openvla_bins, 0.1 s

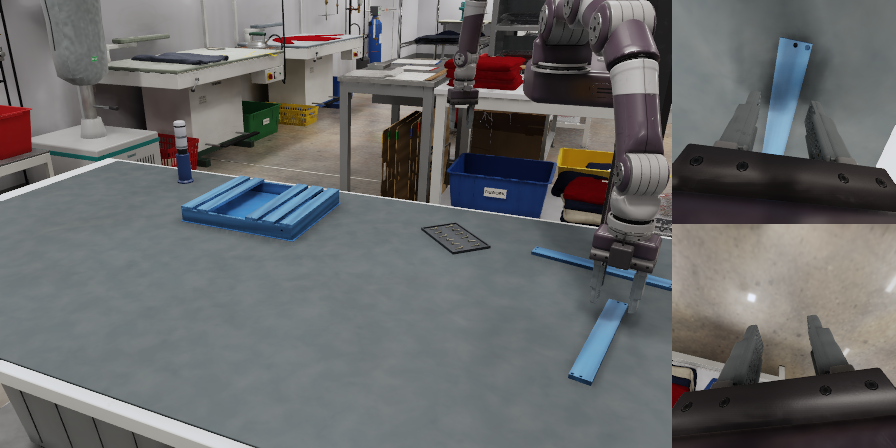R 430 -342 1960, 0 93 38, -99 4 -10, 50. L 477 129 972, 1 92 39, 81 22 -54, 50. Base. Camera 532, 0 -92 -38

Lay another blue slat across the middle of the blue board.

128 128 128 128 128 128 135 128 129 128 128 128 128 135 128 128 128
